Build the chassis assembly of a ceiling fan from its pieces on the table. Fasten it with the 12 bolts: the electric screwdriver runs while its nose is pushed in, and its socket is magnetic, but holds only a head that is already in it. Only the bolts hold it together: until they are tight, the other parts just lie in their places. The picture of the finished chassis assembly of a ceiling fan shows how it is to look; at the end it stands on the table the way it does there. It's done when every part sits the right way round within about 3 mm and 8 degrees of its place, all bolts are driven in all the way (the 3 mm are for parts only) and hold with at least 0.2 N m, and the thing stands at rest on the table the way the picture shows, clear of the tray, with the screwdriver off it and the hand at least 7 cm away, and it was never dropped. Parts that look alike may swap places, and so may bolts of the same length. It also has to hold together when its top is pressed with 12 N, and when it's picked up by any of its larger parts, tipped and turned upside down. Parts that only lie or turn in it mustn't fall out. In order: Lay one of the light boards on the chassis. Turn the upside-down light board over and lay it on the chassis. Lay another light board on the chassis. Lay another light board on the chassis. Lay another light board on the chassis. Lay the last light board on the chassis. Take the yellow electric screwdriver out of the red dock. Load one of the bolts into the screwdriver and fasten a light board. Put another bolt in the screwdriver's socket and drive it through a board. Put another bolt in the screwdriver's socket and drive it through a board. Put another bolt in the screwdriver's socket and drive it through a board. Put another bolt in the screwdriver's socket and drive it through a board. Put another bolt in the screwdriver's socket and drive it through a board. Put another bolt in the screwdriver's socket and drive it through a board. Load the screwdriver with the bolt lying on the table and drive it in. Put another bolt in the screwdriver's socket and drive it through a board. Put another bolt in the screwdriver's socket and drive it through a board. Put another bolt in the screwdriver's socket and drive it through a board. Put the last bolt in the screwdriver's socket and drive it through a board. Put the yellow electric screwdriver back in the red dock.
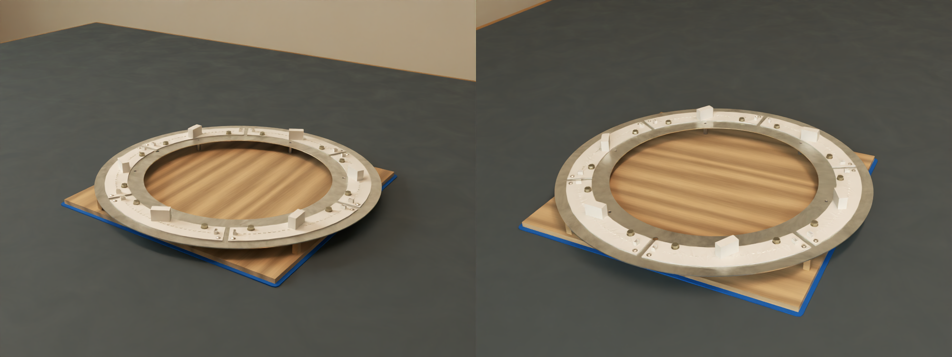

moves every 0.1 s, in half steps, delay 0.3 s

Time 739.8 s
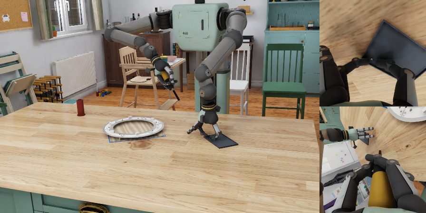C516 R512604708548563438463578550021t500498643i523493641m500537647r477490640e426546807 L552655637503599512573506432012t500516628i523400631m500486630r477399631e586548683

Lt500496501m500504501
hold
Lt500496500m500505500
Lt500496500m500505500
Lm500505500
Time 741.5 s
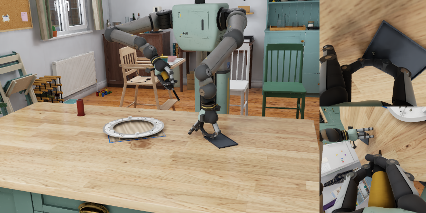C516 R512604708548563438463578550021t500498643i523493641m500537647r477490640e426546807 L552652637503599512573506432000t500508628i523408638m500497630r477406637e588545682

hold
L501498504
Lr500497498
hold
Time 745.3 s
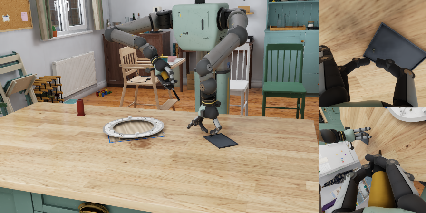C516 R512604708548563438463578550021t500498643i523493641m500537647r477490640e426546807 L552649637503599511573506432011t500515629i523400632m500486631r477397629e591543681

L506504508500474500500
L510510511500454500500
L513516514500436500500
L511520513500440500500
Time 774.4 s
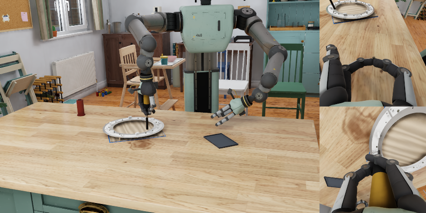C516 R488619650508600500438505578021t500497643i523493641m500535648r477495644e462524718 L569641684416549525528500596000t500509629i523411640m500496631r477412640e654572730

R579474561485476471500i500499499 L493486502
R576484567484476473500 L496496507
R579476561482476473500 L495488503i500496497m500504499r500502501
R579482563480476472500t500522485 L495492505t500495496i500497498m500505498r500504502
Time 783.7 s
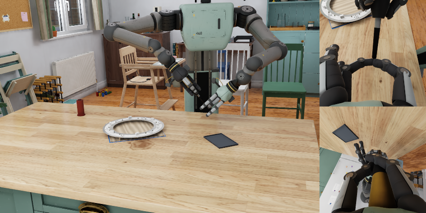C516 R541611689563572469512530595021t500498643i523493641m500536647r477495644e434539750 L557632686429568520530503595000t500508628i523417643m500497630r477421645e655570728

Li500501500
Li500502501
hold
hold
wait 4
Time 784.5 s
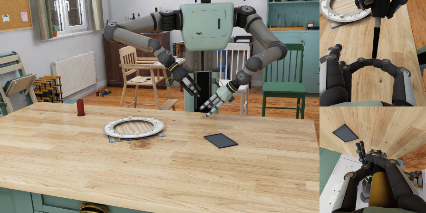C516 R541611689563572469512530595021t500498643i523493641m500536647r477495644e434539750 L557632686429568520530503595000t500508628i523422645m500497630r477421645e655570728

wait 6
Lt500498499i500496498m500504497r500496498
Lt500503500i500486492m500496499r500486492
Lt500507501i500483490m500490500r500482489
Lt500508501i500480487m500490500
Lt500507501r500488492
R501498502 Li500492493r500492494
Lt500502500r500494495
hold
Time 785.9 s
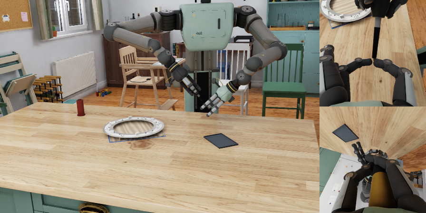C516 R541611689563571469512530595021t500498643i523493641m500536647r477495644e434539750 L557632687429568520530503595009t500514629i523401632m500488630r477403634e655570728

R499494504
R495490505
R490484506
R486480507
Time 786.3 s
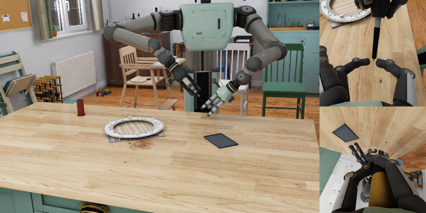C516 R541611689563571469512530595021t500498643i523493641m500536647r477495644e434539750 L557632687429568520530503595012t500516629i523398629m500486630r477398630e655570728

R488482507
R491486504
R497492503
hold
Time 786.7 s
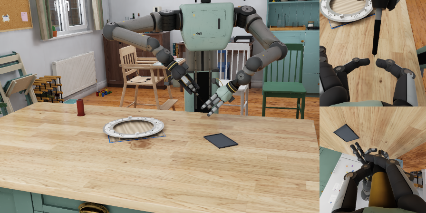C516 R538608689563571469512530594021t500498643i523493641m500536647r477495644e432537753 L557632687429568520530503595012t500516629i523398629m500486630r477398629e655570728

hold
R501496502
hold
hold
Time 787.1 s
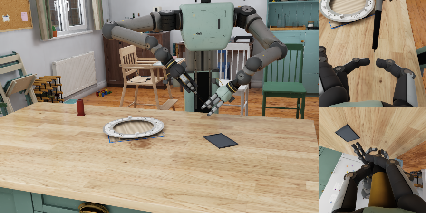C516 R537607690563571469512530595021t500498643i523493641m500536647r477495644e432536753 L557632686429568520530503595012t500516629i523398629m500486630r477398629e655570728

Rt500519488
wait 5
Rr500499499
hold
hold
hold
hold
Rr500501501
hold
hold
Rr500499499
hold
hold
R498496501
R488492499500500502500r500501501
R473490493498498508500
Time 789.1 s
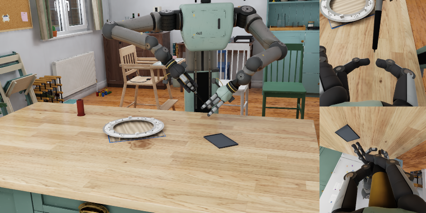C516 R537607690563571469512530595021t500498643i523493641m500536647r477495643e432536753 L557632687429568520530503595012t500516629i523398629m500486630r477398629e655570728

R455492482497494514500
R439498470495492519500r500499500
R426504459492490525500
R419508453493488529500
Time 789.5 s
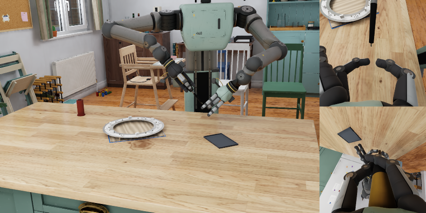C516 R531606687560574469509532594021t500498643i523493641m500536647r477496644e431535755 L557632687429568520530503595012t500516629i523398629m500486630r477398629e655570728

R418510450493486529500e509486480
R418510450493484529500 Le499500498
R418510450494484532500e513490472
R416512450496486532500
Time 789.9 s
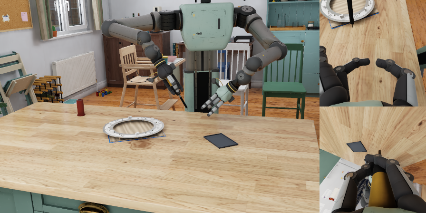C516 R511609676545584470491538592021t500498643i523493641m500536647r477495644e431532754 L557632686429568520530503595012t500516629i523398629m500486630r477398629e655569728

R416508448495486530500
R415514452497484530500
R416512450498484531500
R414510449498484532500e525488459
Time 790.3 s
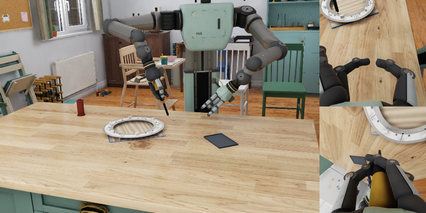C516 R492612664530591471472537588021t500498643i523493641m500536647r477495644e434531749 L557632686429568520530503595012t500516629i523398629m500486630r477398629e655569728

R417510452498484531500 Le499502498
R423506454499484529500
R432506460499486527500
R447508472501490521500
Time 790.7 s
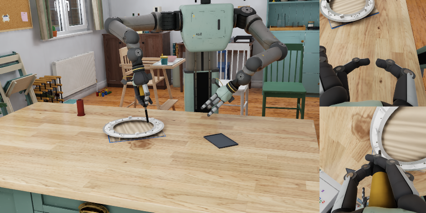C516 R475616655515595473455531584021t500498643i523492641m500536647r477495644e438529741 L557633687429568520530503595012t500516629i523398629m500486630r477398629e656571728

R464502481500494515500
R482500489498496508500
hold
Rr500499499
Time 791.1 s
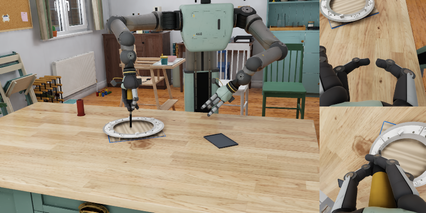C516 R462617647503597474444523580021t500498643i523492641m500536647r477495644e443527735 L557632686429568520530503595012t500516629i523398629m500486630r477398629e656570728

hold
hold
hold
Rr500501500
